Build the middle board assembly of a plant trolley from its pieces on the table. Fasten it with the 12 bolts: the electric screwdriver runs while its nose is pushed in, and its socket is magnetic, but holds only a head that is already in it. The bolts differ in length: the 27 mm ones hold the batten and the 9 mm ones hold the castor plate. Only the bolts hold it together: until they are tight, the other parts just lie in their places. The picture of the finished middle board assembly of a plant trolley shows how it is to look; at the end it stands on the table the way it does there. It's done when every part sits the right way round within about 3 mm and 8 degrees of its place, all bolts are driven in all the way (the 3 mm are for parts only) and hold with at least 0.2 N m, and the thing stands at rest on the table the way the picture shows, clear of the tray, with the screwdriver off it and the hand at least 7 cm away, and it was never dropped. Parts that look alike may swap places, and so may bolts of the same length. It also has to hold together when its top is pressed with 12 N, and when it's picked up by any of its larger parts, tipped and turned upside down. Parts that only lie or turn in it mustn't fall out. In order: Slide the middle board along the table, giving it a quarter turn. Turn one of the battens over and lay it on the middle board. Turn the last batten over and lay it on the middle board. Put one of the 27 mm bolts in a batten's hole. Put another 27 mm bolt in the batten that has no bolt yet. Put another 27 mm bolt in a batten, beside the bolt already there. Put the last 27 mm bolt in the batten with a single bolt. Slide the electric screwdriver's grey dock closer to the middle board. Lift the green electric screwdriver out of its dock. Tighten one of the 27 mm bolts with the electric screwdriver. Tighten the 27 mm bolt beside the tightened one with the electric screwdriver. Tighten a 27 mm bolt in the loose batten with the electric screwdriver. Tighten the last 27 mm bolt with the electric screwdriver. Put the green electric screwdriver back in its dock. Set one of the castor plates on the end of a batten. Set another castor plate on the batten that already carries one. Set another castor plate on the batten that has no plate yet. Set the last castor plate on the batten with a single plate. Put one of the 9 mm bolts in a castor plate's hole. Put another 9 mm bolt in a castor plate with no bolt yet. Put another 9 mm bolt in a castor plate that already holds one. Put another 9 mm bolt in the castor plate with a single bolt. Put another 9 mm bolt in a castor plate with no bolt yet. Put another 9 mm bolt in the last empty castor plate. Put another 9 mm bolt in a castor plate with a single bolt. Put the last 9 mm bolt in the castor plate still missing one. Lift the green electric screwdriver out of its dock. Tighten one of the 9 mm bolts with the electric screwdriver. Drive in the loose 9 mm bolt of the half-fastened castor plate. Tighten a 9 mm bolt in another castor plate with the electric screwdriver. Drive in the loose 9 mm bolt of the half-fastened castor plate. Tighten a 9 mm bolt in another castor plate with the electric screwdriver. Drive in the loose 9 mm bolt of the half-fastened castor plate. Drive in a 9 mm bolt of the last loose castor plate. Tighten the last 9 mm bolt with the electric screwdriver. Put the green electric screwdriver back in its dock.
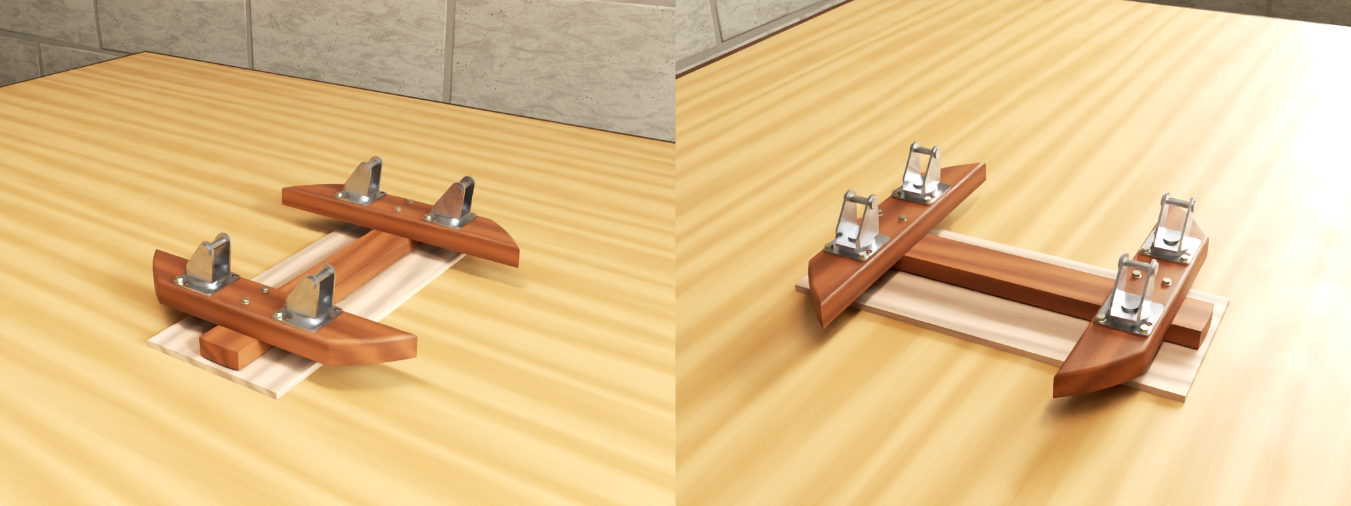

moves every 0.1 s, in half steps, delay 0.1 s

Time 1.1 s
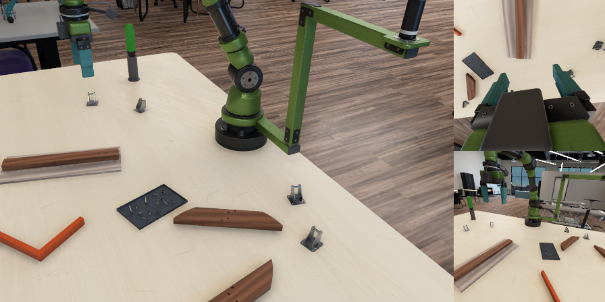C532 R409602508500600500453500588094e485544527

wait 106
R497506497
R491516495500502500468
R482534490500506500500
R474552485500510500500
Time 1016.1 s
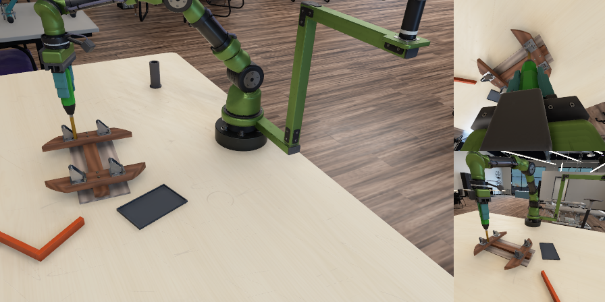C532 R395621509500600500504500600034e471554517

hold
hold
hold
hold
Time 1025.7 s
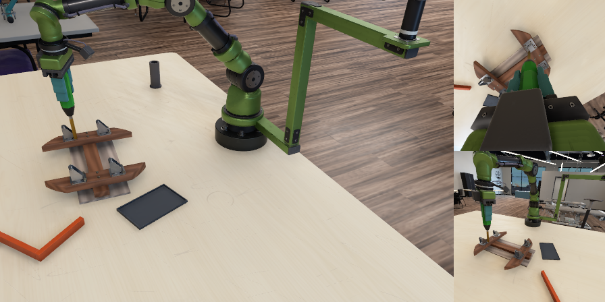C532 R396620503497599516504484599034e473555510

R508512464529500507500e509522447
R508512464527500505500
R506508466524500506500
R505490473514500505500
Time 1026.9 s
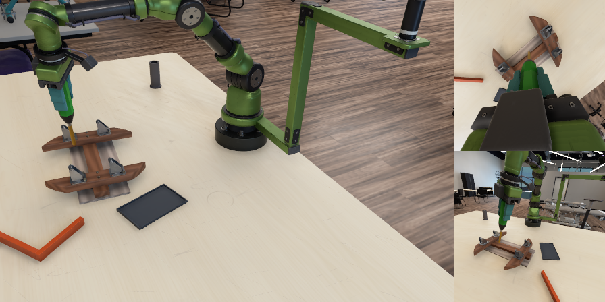C532 R405613476494597522505478598034e478558498

R532512454474500490500
R517516475487500494500
R505514491494500498500
R503508500
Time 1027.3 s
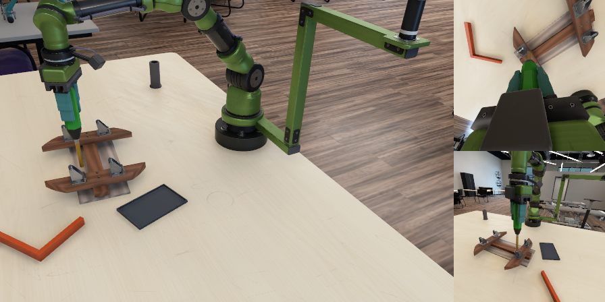C532 R412615465501600501504499600034e481555501

hold
R500498500
hold
hold
hold
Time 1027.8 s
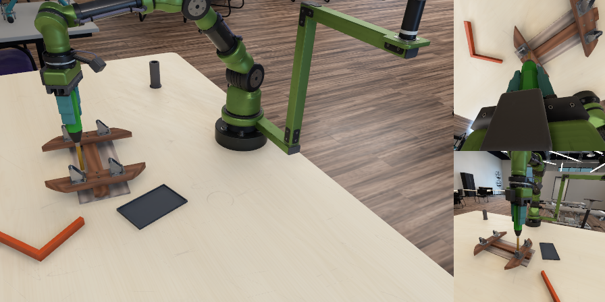C532 R413616465501600500503500600034e481554501

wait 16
R500500500
R502502501
R503504503499500502500
R503504503
R500504503
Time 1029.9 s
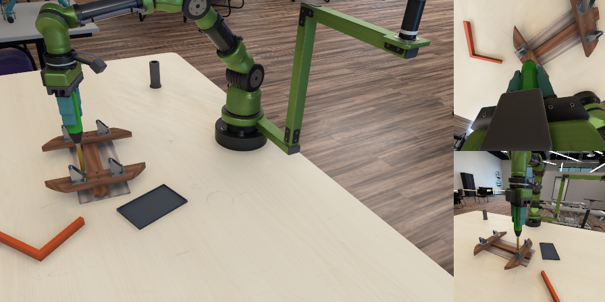C532 R413617465501600500504500600034e481554501

R497504500
R498502499
hold
R503500497
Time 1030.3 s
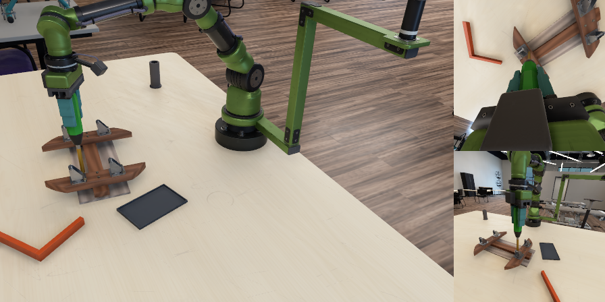C532 R413618466500600499504501600034e481554501

R503500500
hold
R500500503
hold
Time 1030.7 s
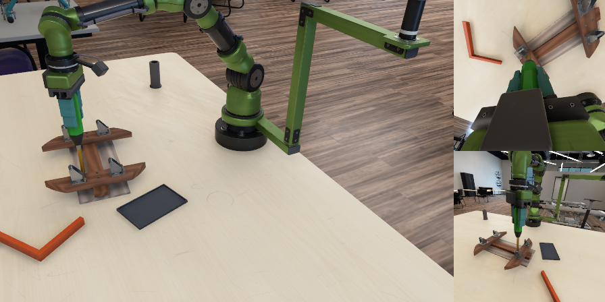C532 R413618465500600500503500600034e482554501

R499500502
R497502500
R500504500
R500506500
